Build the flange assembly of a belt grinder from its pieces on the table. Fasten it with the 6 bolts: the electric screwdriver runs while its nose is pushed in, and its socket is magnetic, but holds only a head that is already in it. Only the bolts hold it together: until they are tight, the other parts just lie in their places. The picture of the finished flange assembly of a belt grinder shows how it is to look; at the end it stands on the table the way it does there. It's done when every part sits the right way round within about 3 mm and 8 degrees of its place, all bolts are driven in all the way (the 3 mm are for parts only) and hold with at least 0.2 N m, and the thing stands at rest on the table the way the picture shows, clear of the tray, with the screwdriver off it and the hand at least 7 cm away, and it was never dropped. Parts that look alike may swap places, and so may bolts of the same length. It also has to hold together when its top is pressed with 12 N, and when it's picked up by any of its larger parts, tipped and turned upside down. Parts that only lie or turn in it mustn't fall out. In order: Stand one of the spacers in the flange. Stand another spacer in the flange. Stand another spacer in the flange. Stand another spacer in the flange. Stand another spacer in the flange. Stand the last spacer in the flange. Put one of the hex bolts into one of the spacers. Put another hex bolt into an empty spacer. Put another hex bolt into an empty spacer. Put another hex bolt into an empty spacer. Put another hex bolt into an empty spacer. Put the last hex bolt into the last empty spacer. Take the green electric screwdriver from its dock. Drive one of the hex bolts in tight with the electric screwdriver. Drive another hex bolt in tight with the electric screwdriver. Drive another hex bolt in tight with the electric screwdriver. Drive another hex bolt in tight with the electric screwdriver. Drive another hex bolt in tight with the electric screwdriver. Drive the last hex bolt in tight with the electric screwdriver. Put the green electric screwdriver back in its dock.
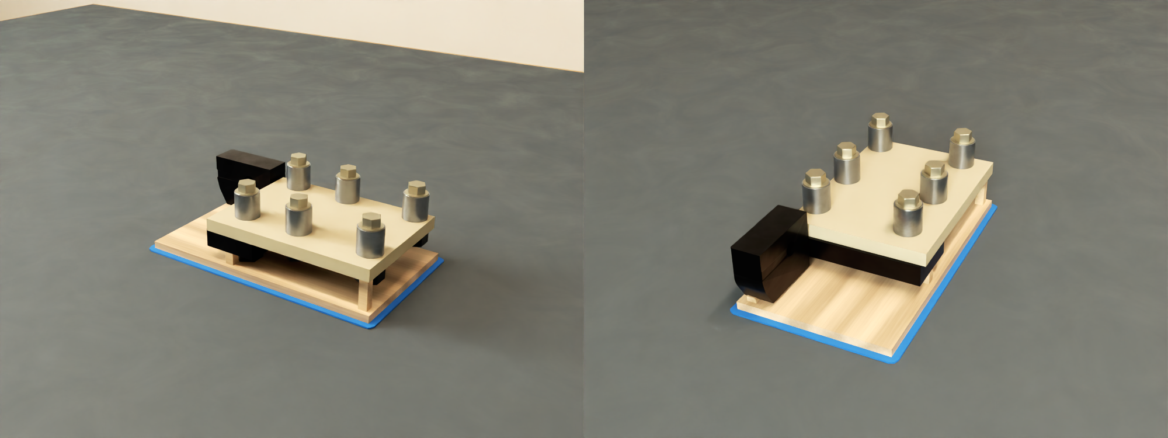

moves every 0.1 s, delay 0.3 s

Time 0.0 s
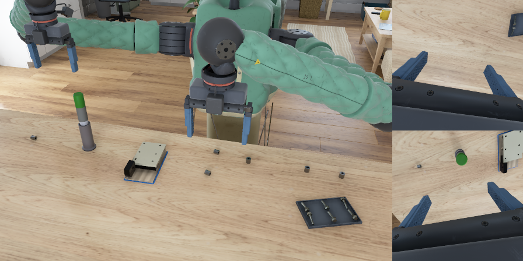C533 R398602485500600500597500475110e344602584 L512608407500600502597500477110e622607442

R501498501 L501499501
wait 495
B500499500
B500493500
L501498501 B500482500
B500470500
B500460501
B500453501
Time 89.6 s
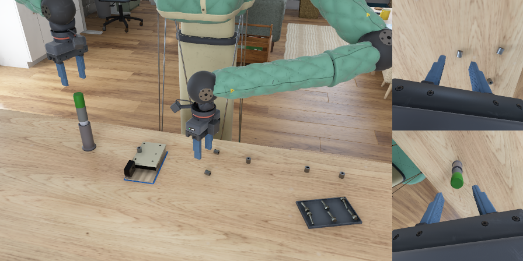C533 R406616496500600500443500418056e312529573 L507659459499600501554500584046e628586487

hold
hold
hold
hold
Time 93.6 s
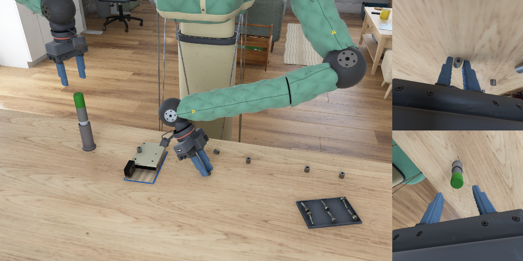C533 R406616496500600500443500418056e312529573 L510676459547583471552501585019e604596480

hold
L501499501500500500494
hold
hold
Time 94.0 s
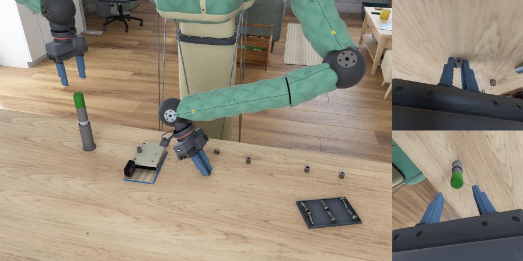C533 R406616496500600500443500418056e312529573 L510676459548583470552501585015e604596480

L501499500
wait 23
L501497501
R502499500 L501494501e496496496
L499490501500500501500
R502498500 L497486502502501503500
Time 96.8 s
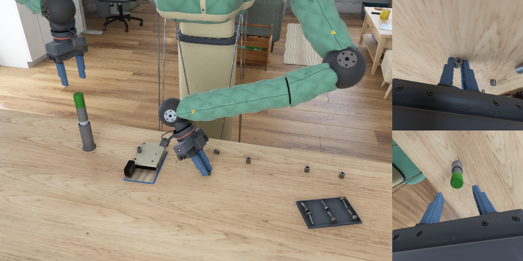C533 R406616496500600500443500418056e312529573 L510676459548583470552501585015e604596480

L494483502504501506500
L490480502507502510500
L485481503509502513500
L483483503510503515500e510494500
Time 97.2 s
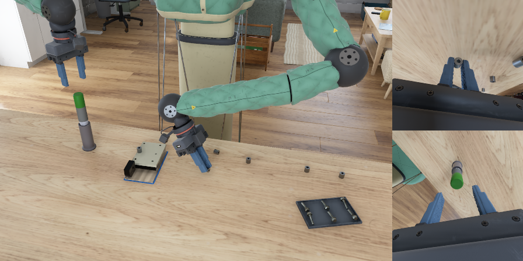C533 R406616496500600500443500418056e313529572 L509672459545585472553501585015e605595479

L482485504511503516500
L481487503511503517500
L481490503512503517500
L482494503512503516500e507500504
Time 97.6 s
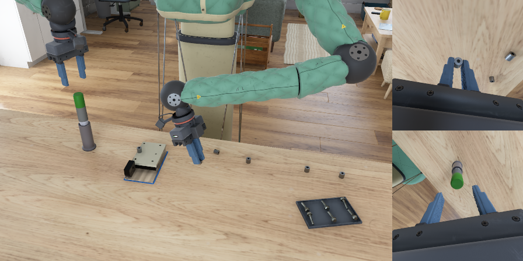C533 R406616496500600500443500418056e313529572 L503665460528594482555500583015e610592480

L482496504512503516500
L483497504512503516500
R502499501 L484497504513503516500
L483497504513503516500
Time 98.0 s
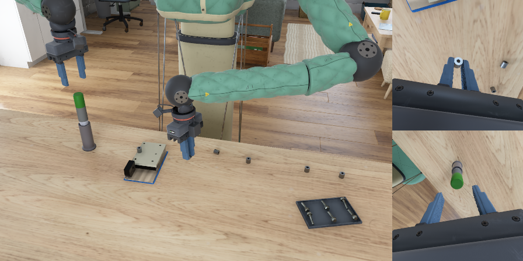C533 R406616496500600500443500418056e313529572 L495662461504600497559500581015e614592482

L482497504513503516500
L482497503513503515500
L482497503513503516500e495509504
L482497504513503515500
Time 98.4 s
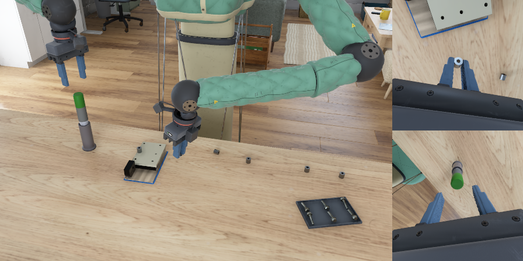C533 R406616496500600500443500418056e313529572 L487661462482597515563499578015e617594485

L482496503513503515500
L483498505513503515500
L483499504514503514500
L483501504514503514500
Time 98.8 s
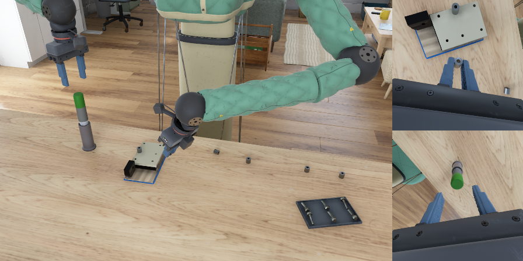C533 R406616496500600500443500418056e313529572 L479661463463587534566499575015e617597487

L483502503514503514500
L485502503512502512500
L489501503509502509500
L493500503506502506500
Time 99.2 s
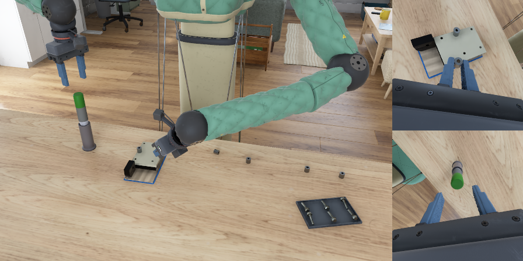C533 R406616496500600500443500418056e313529572 L472661464449569552570498572015e612604491

L497500502504501504500
L499498501
hold
hold
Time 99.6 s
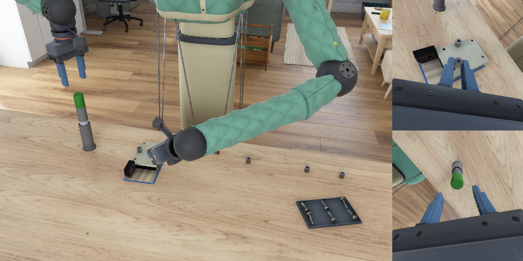C533 R406616496500600500443500418056e313529572 L467662464443556561572498569015e607610494

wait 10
L501500500
L501505500
L501510501
L500512502
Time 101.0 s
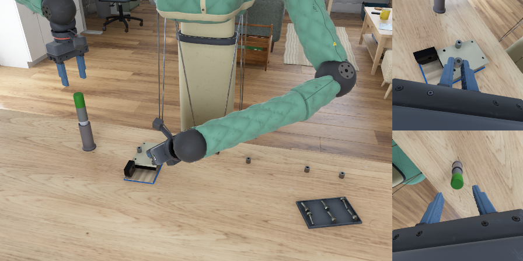C533 R406616496500600500443500418056e313529572 L467662464443555561572498569015e606611494

L501512501499500500500
L502509501
L502505501
hold
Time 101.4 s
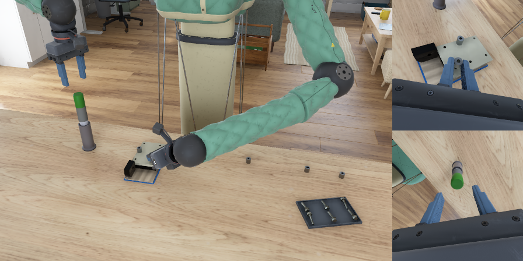C533 R406616496500600500443500418056e313529572 L466667465443555561572498569015e605612495

hold
hold
hold
hold
hold
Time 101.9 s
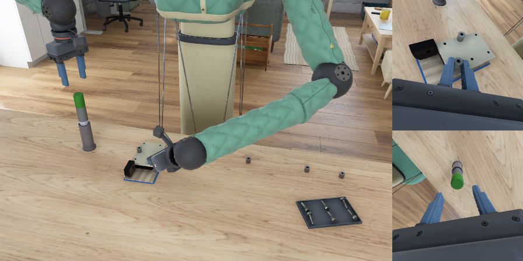C533 R406616496500600500443500418056e313529572 L467669465443555561572499569015e604613496

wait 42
R502497500
hold
hold
hold
R501499501500500499500
hold
R501499501500500500500
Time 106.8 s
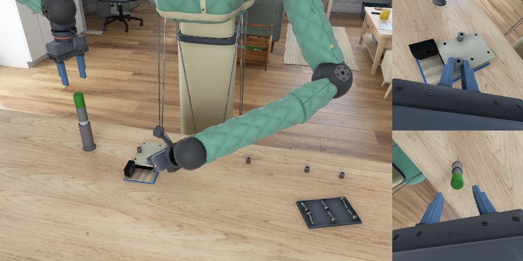C533 R407616495500600500443500418056e313529572 L467669465443555561572499569015e604613496

hold
hold
L501500501500500500514
L501500501500500500510
hold
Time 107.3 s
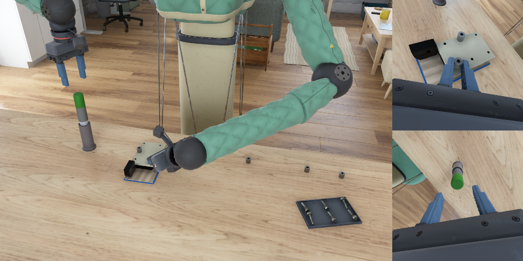C533 R407616496500600500443500418056e313529572 L467669465443555561572499569015e604613496

hold
L501499500
L502496499
L504492498
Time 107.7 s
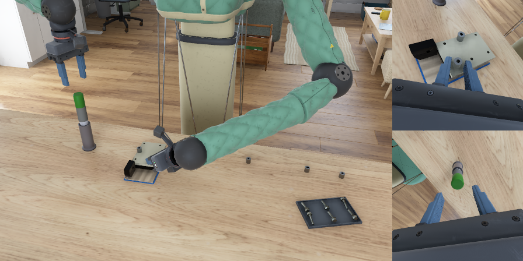C533 R407616496500600500443500418056e313529572 L467669465442555561572499569025e604613496

L506486499499500499500
L510483501497499497500
L515483504495498495500
L521484507492498493521e522481494
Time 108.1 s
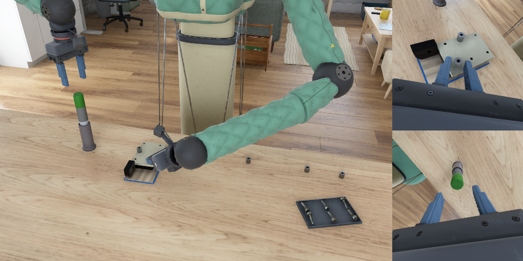C533 R406616495500600500443500418056e313529572 L468667464443555561572498569025e605613495

L527488511489497490500
L530492514488496488500
L531497516488496487500
L531498515488496487500
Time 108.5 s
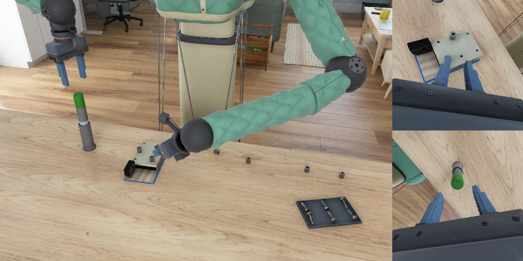C533 R407616496500600500443500418056e313529572 L474661466446565554570499571037e613607494

L533499515488496487500
L532501515488496487500
L532502516488496486500
L531501517488496486500
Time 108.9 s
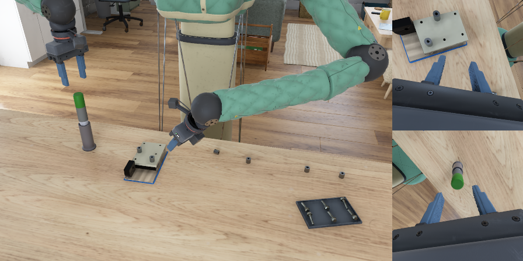C533 R407616496500600500443500418056e313529572 L487659472457582538565499576046e626598495

L532502517489496486500
L532503517489496486500
L531505517490496486500
L528507515491496486500
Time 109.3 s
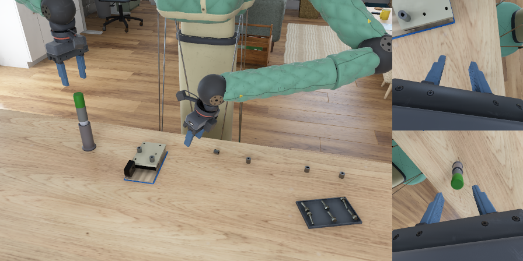C533 R407616496500600500443500418056e313529572 L500660479473594520560500580046e634593497

L523509513492497488500e500500500
L518509510494498491500
L512506506496499495500
L507503504498499497500
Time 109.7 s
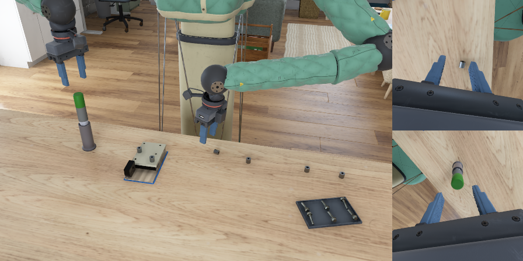C533 R407616496500600500443500418056e313529572 L512663485492599506555500583046e638591499

L503500502
hold
hold
hold
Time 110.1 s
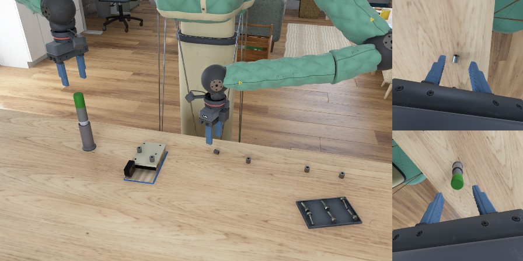C533 R407616496500600500443500418056e313529572 L516665488499600501554500584046e639592500

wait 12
L501500500501500501493
L501500500502500504500
L502502500505500507493
L503504500508501511493
L504505499509500515500
